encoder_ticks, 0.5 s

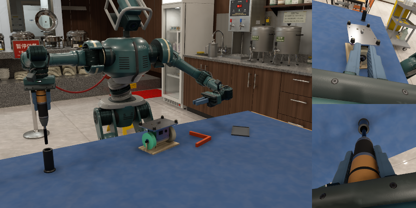R joints 95 80 -84 81 -91 101 16, 418 -546 277, 0 0 -100, -26 -97 0, 36. L joints 23 55 -31 89 -39 73 -92, 430 203 196, 0 -99 -12, -100 0 0, 13. Torso joints 403. Base. Camera 1632 -723 590, -84 48 -26, 50 87 -1
3135,2958,1090,2970,1014,3198,2229,36,2305,2672,1697,3063,1607,2879,1004,13,403,0,0,2048

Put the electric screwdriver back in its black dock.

3088,2969,1074,2986,1015,3135,2234,30,2304,2673,1697,3063,1608,2879,1004,13,403,0,0,2048
